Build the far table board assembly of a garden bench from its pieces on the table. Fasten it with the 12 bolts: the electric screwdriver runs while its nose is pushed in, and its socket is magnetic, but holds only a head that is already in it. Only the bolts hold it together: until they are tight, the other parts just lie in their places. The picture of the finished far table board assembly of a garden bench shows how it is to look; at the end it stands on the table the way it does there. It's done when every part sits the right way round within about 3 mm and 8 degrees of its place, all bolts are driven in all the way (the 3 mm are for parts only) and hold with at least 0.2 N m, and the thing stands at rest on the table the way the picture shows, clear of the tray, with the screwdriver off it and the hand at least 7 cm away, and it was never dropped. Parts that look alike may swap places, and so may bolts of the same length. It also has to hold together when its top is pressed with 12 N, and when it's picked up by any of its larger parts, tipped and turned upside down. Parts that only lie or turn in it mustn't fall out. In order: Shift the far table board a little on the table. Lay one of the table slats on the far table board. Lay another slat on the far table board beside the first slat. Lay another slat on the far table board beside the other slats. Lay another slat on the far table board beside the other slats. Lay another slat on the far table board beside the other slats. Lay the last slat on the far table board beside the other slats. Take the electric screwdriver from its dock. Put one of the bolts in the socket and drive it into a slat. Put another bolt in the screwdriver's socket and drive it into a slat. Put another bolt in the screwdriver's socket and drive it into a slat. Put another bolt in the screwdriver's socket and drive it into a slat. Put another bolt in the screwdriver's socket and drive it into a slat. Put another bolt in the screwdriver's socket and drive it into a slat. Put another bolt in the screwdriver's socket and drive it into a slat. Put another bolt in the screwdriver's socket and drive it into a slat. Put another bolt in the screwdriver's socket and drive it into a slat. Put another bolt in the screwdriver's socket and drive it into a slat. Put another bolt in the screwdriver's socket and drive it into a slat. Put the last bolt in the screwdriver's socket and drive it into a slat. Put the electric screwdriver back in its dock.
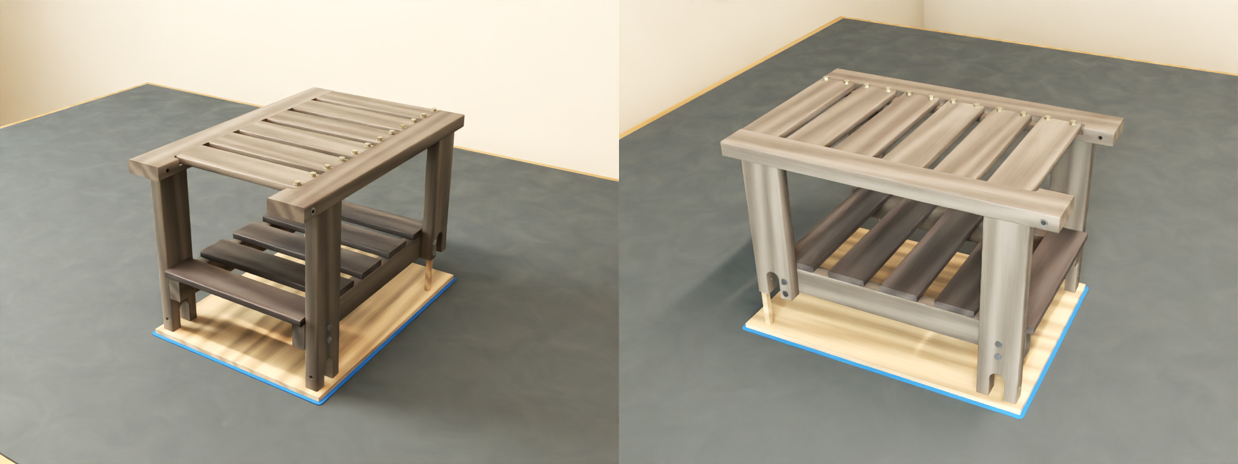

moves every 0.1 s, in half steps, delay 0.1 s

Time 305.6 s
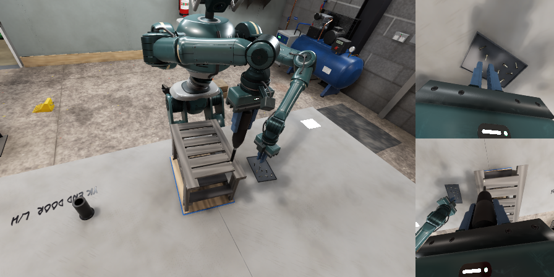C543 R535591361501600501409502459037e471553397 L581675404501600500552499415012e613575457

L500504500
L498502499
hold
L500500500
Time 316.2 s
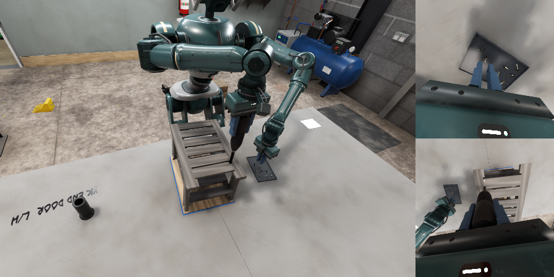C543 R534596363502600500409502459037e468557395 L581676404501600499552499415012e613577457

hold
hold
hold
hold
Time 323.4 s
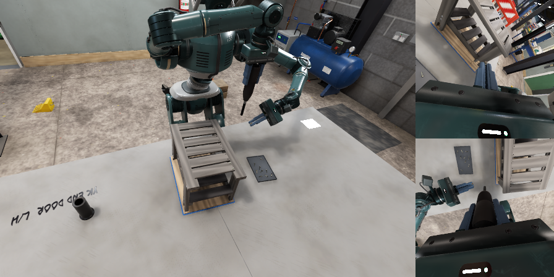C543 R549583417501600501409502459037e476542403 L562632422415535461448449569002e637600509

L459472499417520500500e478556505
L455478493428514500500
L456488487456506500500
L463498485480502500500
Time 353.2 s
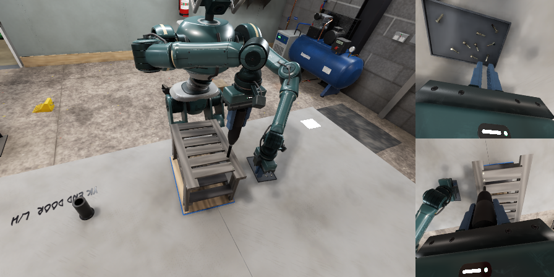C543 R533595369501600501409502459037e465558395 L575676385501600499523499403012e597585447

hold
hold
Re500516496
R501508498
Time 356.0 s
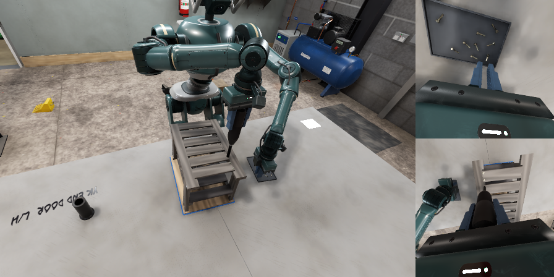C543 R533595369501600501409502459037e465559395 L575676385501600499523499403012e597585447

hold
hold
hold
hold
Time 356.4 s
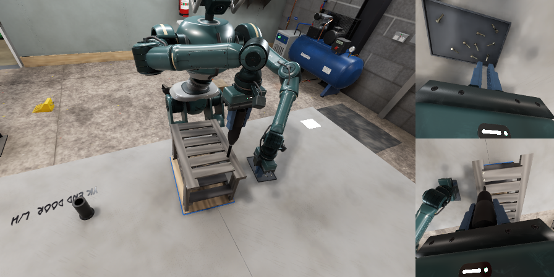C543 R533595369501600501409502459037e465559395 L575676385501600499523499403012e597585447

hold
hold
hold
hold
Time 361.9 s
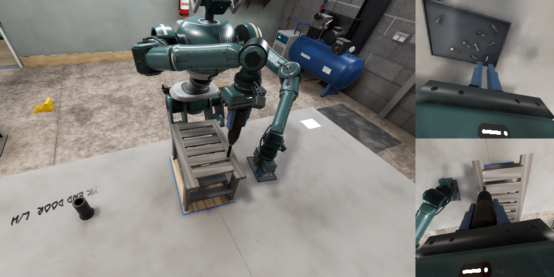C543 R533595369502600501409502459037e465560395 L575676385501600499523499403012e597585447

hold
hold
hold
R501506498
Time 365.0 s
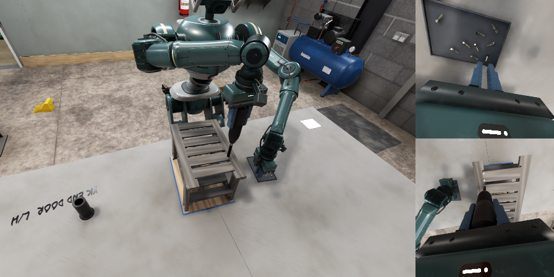C543 R533593368501600501409502459037e465557395 L575676385501600499523499403012e597585447

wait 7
R500500500
R500504500
R500508500
R499510502
R499510502
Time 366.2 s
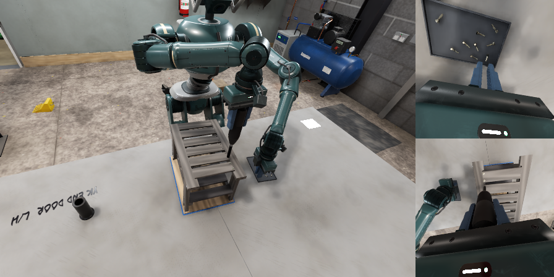C543 R533594368501600501409501459037e465558395 L575676385501600499523499403012e597585447

hold
hold
R500508500
hold
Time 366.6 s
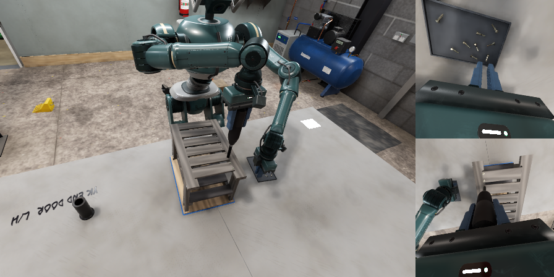C543 R533595368501600500409501459037e465558395 L575676385501600499523499403012e597585447

hold
hold
Re501516498
R500510500
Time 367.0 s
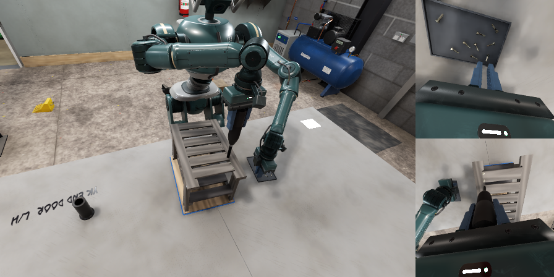C543 R533595368501600500409501459037e465558395 L575676385501600499523499403012e597585447

hold
hold
hold
hold
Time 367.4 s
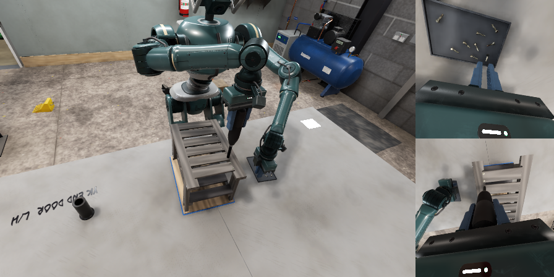C543 R533595368501600500409501459037e465560395 L575676385501600499523499403012e597585447

hold
R500510500
hold
hold
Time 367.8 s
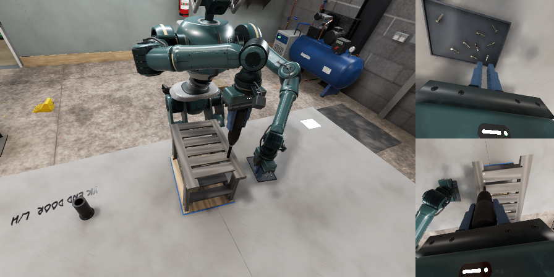C543 R533595368501600500409501459037e465560395 L575676385501600499523499403012e597585447

hold
hold
hold
R500510500
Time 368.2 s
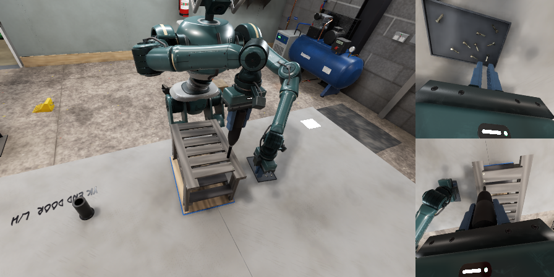C543 R533595368501600500409501459037e465560395 L575676385501600499523499403012e597585447

hold
hold
hold
hold
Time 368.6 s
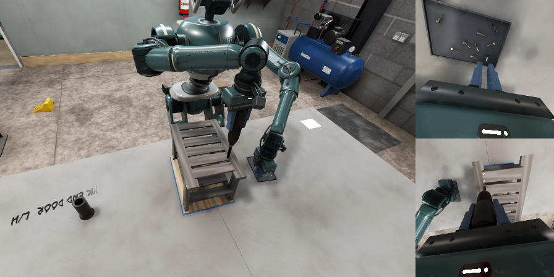C543 R533596368501600500409501459037e465560395 L575676385501600499523499403012e597585447

hold
hold
R500510500
hold
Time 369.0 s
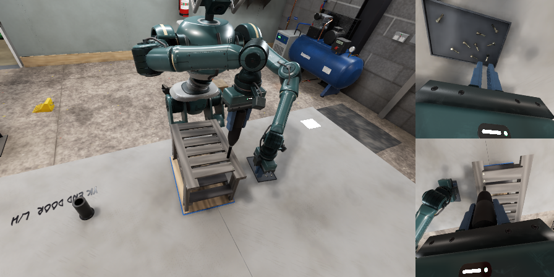C543 R533596368501600500409501459037e465560395 L575676385501600499523499403012e597585447

hold
hold
hold
hold
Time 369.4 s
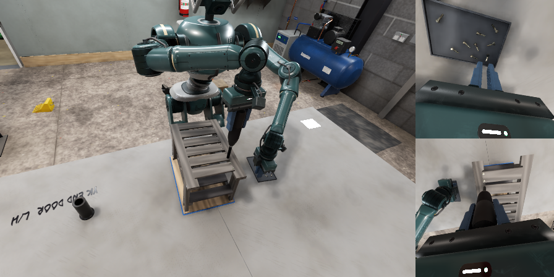C543 R533596368501600500409501459037e465560395 L575676385501600499523499403012e597585447

R501510498
hold
hold
hold
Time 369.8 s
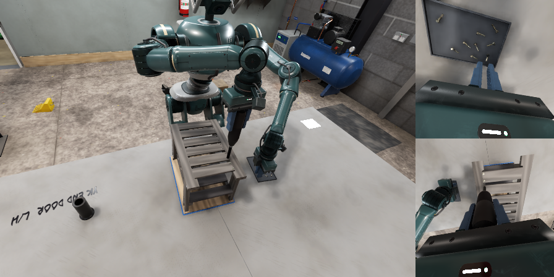C543 R533596368501600501409501459037e465560395 L575676385501600499523499403012e597585447

hold
hold
R500510500 L503502499
L506504501500502500500
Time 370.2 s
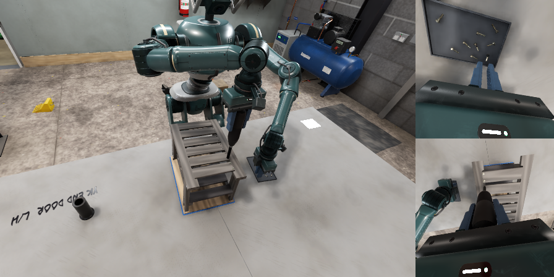C543 R533596368501600501409501459037e465560395 L575676385501600499523499403012e597585447

L511508500500504500500
L511514500500504500500
L509516500500504500500
L504512500
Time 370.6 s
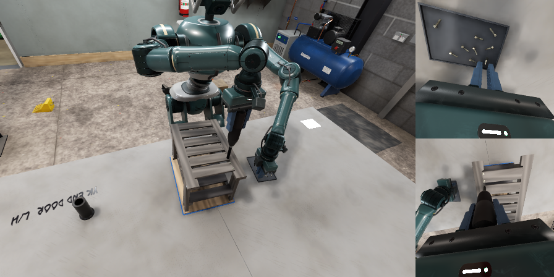C543 R533596368501600500409501459037e465560395 L577678385501600499521499402012e598586447

L503508499
R500510500 L501506498e503510503
hold
hold
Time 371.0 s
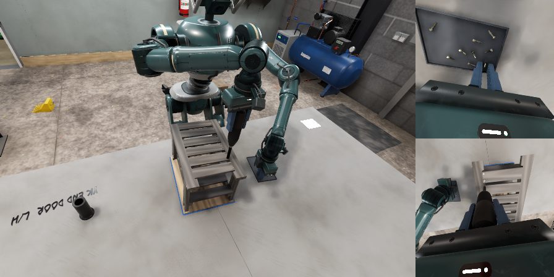C543 R533596368501600500409501459037e465561395 L577680385501600499519499402012e598588448

L500498500500500500495
L500500500
hold
hold
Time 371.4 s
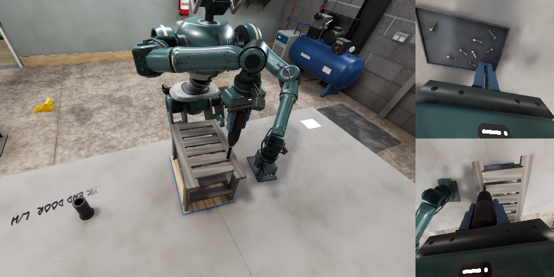C543 R533596368501600500409501459037e465561395 L577680385501600499519499402004e598588448

R500510500
L503500499
L504502500
L504504500
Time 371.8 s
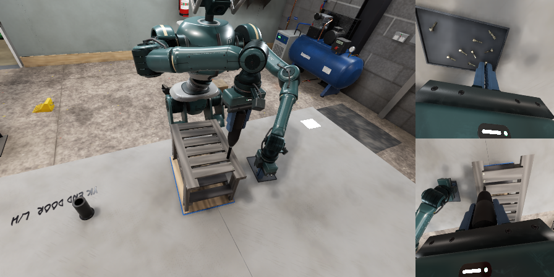C543 R533596368501600500409501459037e465561395 L578680385501600499519499402004e598588448

hold
hold
L500502500500500500495
hold
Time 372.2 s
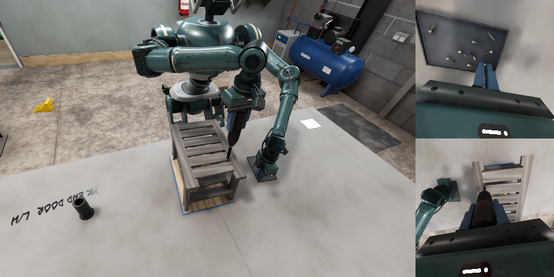C543 R533596368501600500409501459037e465561395 L578680385501600499519499402004e598589448

hold
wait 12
L501500498
R500504500 L501494498
R500496500 L500486500
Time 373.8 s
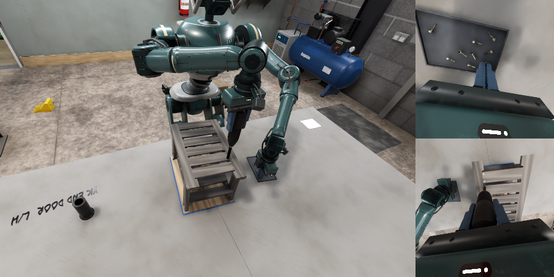C543 R533596368501600500409501459037e465561395 L578680385501600499519499402002e598589448

R500488500 L498470504
R500480500 L497456507500502500500
R500472504e502478505 L493444516494520508500
R502470510 L486440527489544519500
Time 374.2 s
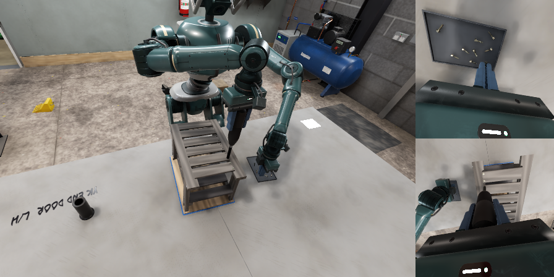C543 R533594368501600501409502459037e466560395 L578674386501600499519499402002e601584449

R509476528e499472508 L484444530481562527500
R517480549 L482454531476572529500
R522480569e500474511 L480458530470574528500
R526478579e502464514 L479460532464574528500
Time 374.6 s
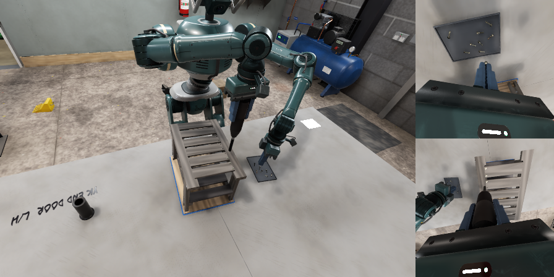C543 R535589374501600501409501459037e466554397 L575662393481598489477485404002e615577459

R526478584 L481458533458572525500
R527478587 L482458531453570521500
R527482587 L481460533448568518500
R527480587e521476516 L482460536444564517500
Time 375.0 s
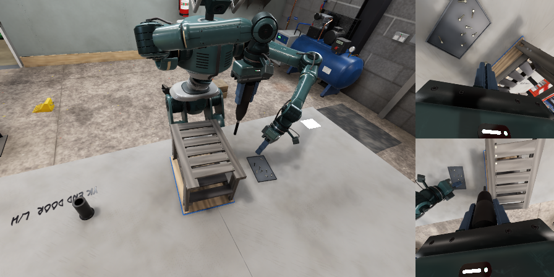C543 R540585392501600501409501459037e467548399 L571653401455587478437452438002e628582475

R529482583 L482458536441560515500
R528482578 L483456534436558515500
R526488564 L483456534431554513500
R519494546 L480456535428548509500
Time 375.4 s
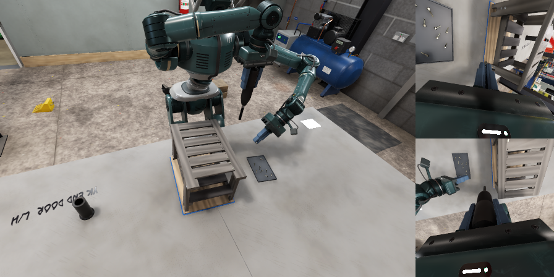C543 R547582411501600501409501459037e473543403 L568644410434568469429430498002e635590490

R508500526 L477456536426544509500
R503504508 L477456536422540507500
R500504500 L475456532418534507500
R498502499 L470456528418528507500
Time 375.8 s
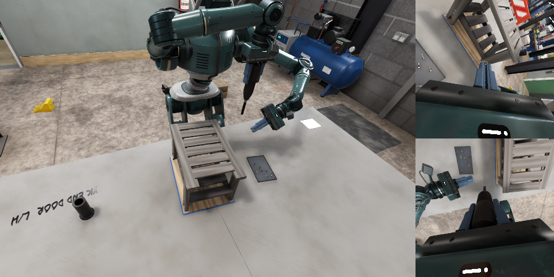C543 R549582417501600501409502459037e477542404 L564636417418544463443443559002e637600504

L458460521419524505500
L447464511421518504500
L446478498442510502500
L453494488471504500500e484530477
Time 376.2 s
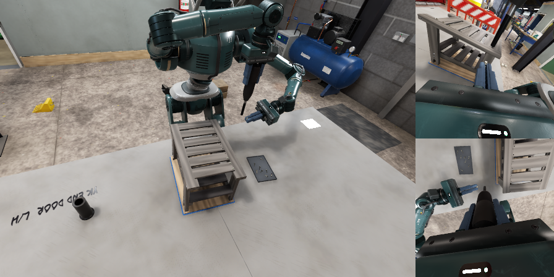C543 R549582417501600501409502459037e476543404 L556628421410517460458488590002e633612511

L469502486491502500500
L485504493497500501500
hold
hold
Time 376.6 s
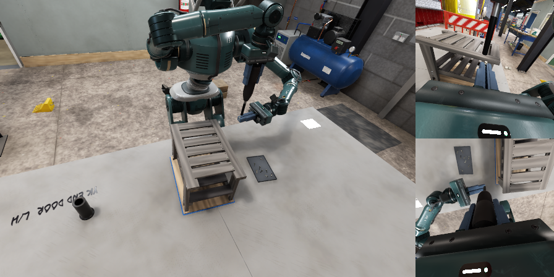C543 R549582417501600501409502459037e476543404 L549627418409511460460500591002e631616507

L500500500
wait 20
R499500502
R497506507
R496514509
